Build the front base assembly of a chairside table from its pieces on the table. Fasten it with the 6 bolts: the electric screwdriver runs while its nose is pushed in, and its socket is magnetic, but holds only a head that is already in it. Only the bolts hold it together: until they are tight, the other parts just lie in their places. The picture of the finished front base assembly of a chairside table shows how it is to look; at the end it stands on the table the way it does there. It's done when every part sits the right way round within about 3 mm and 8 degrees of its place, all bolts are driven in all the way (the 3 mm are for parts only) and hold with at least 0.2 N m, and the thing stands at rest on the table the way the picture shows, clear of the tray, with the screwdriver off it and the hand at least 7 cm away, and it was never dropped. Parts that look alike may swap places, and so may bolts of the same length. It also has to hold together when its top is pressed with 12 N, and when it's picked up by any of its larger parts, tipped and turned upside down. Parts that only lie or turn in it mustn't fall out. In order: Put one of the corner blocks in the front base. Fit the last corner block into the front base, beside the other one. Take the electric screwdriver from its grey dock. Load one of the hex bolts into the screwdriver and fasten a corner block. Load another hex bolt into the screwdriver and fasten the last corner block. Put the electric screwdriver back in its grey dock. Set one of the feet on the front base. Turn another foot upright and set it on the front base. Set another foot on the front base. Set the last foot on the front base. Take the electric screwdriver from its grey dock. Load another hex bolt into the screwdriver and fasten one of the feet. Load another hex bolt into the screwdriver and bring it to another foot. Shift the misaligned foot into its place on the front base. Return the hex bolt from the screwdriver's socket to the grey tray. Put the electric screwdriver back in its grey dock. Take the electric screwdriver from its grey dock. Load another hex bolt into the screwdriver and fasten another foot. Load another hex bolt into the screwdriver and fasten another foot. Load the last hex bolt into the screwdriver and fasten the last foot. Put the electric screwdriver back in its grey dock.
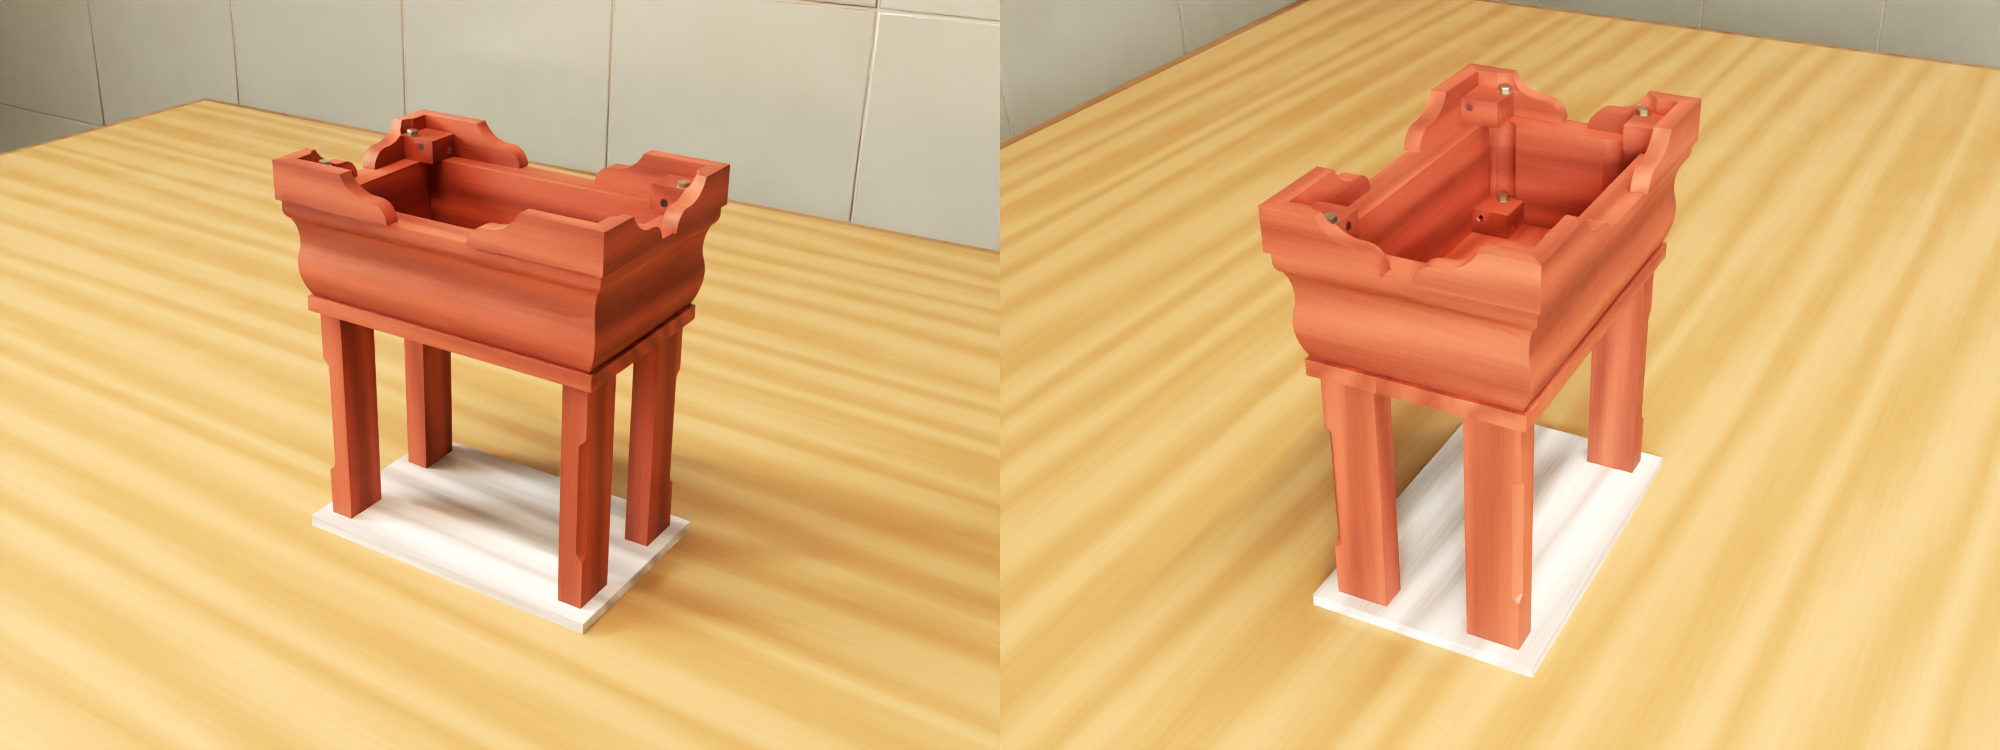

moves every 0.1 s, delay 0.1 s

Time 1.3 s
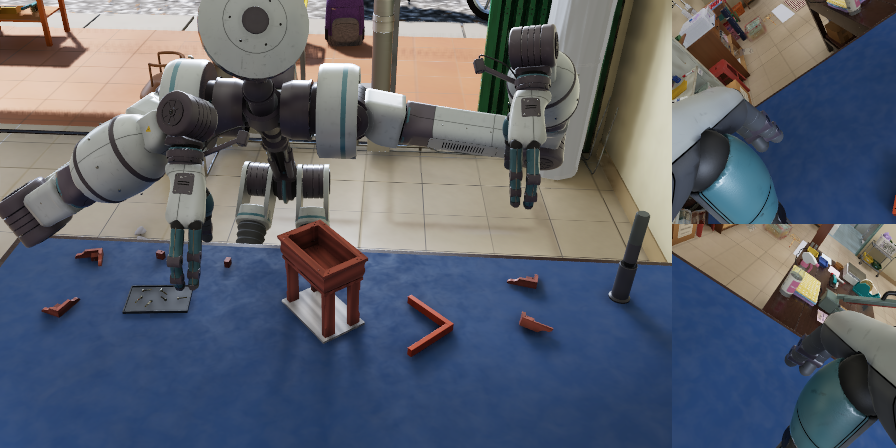C533 R434685506501600500492500400119t521487652i530630654m506630655e342692554 L584665541501600500508500600119t521514652i530370654m506370654e625693634

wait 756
R500498500 L500498500
R500492500 L500493501
R500485501e501486502 L500486501
R500478501e501479504 L500479501
R500473501499500500500e501474506 L500473501499500500500e499476499
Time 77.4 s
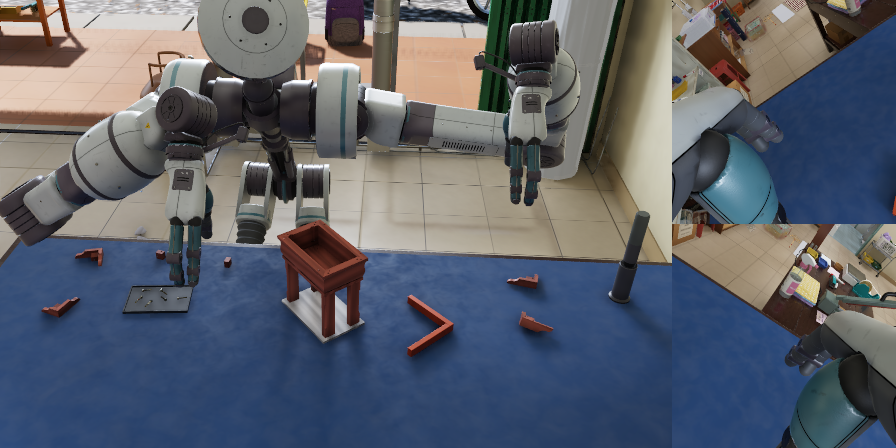C533 R434681506501600500492500400119t521487652i530630654m506630655e342686555 L584661541501600500508500600119t521514652i530370654m506370654e625687634

R500471501e502473506 L500470501
R500467500e503470506 L500467500
R500464499e504467506 L500465500
R500463500e504466507 L500464500e499463501
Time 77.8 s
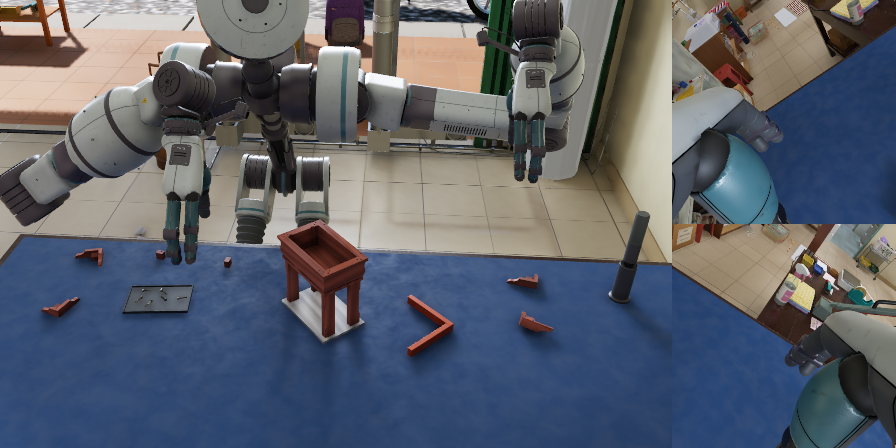C533 R435668506501600499492499400119t521487652i530630654m506630655e343674556 L584648541501600500508500600119t521514652i530370654m506370654e625674635

R500463500e504466508 L500463500
R500464500e504468509 L500464500e498465501
R500467500e505471510 L500468500
R500472500e505476511 L500472499e498472502
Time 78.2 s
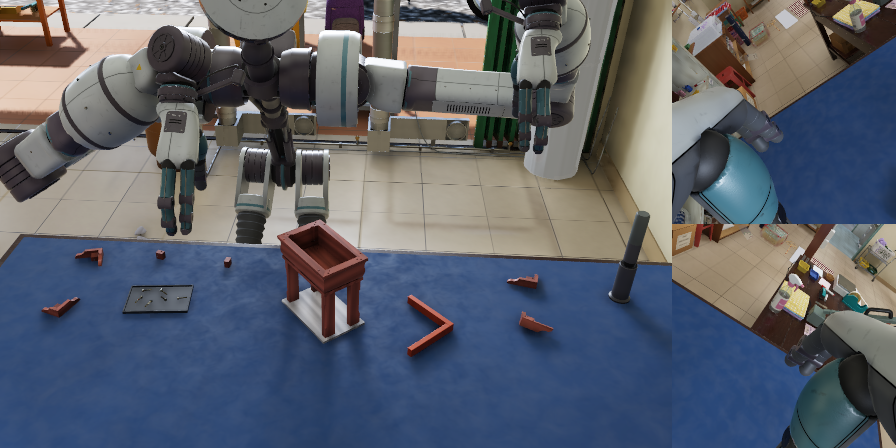C533 R434652506501600499492499400119t521487652i530630654m506630655e344661556 L584633541501600500508500600119t521514652i530370654m506370654e626659635

R500479499e505482511 L500479499
R500487499e505488511 L500485499
R500494499e505495510 L500493499
R501500499501500500500e504500509 L500499498501500500500
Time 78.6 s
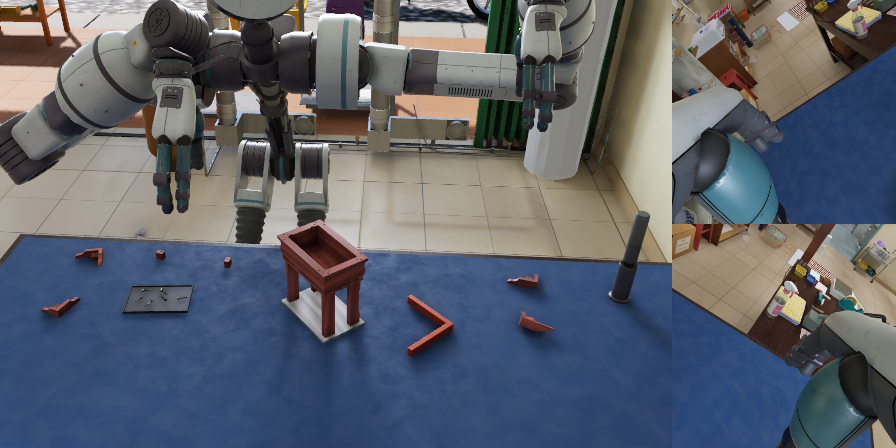C533 R434645506501600499492499400119t521487652i530630654m506630655e345655558 L584625541501600500508500600119t521514652i530370654m506370654e625652636

hold
hold
hold
hold
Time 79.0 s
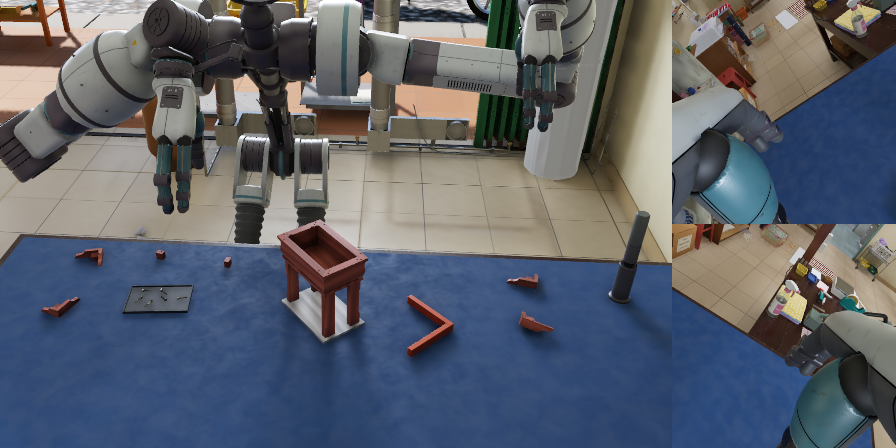C533 R434646506501600500492500400119t521487652i530630654m506630655e345656559 L584626540501600501508499600119t521514652i530370654m506370654e625652635

hold
hold
hold
B497504500
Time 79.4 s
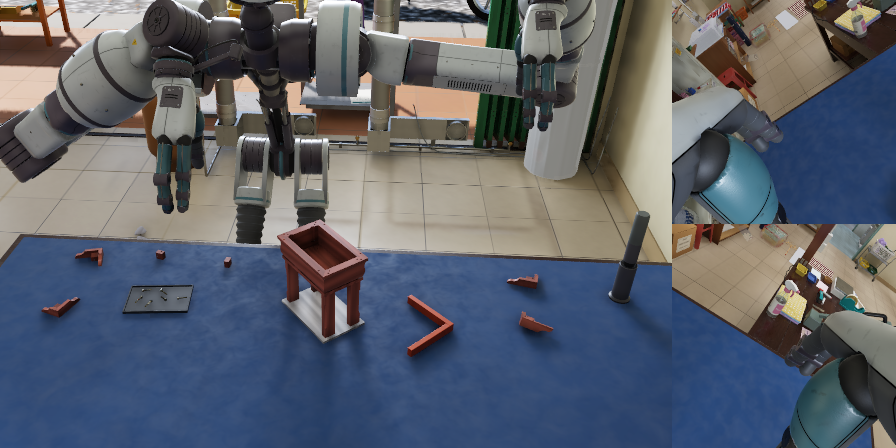C533 R434645506501600500492500400119t521487652i530630654m506630655e345655559 L584625541501600501508499600119t521514652i530370654m506370654e625652636

B491509500
R501499501 B485516500
B480521500
B475527500
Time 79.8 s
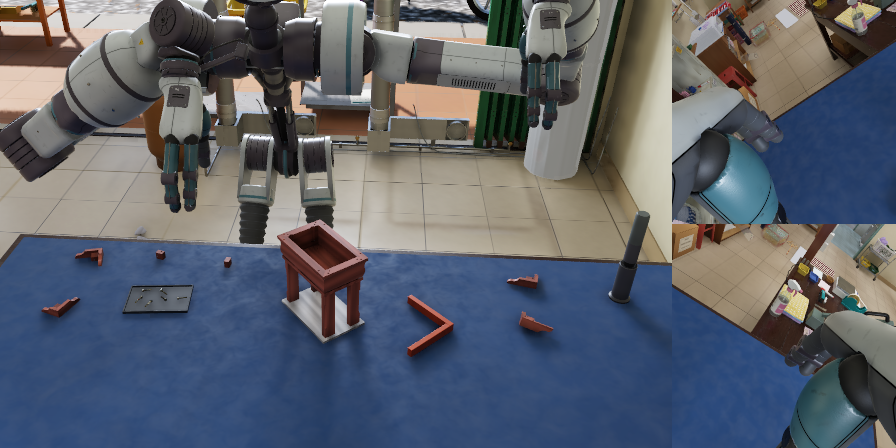C533 R440645510501600500492500400119t521487652i530630654m506630655e351655564 L589625545501600501508499600119t521514652i530370654m506370654e631651640

B471531500
B469534500
B467536500
B465538500
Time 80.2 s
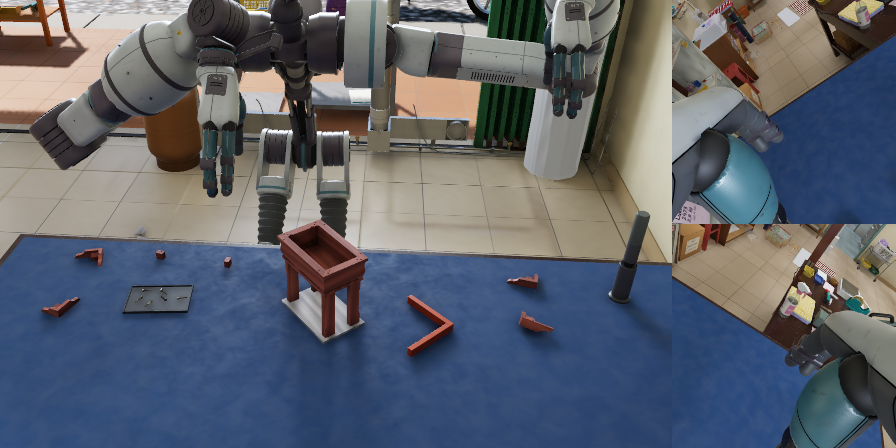C533 R455645522501600500492500400119t521487652i530630654m506630655e366655575 L604625556501600501508499600119t521514652i530370654m506370654e646651651

B464538500
B465538501
B466536501
B469534500
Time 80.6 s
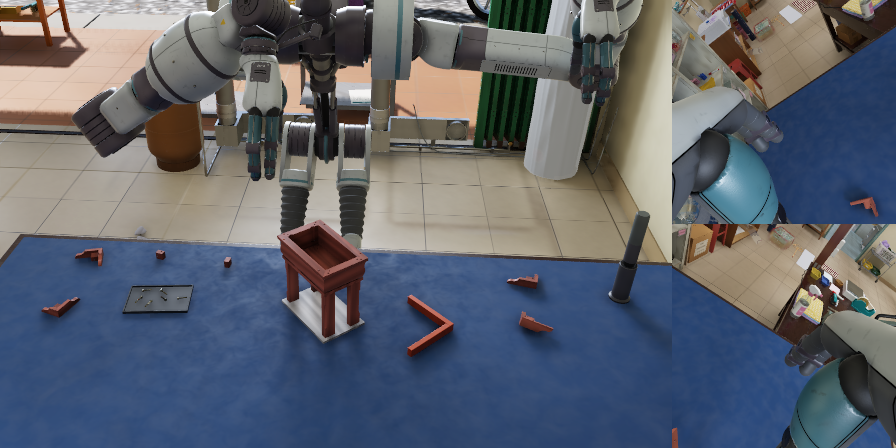C533 R472645535501600500492500400119t521487652i530630654m506630655e383655588 L621625570501600500508500600119t521514652i530370654m506370654e662651665

B472530500
B476526500
B481520500
B486515500
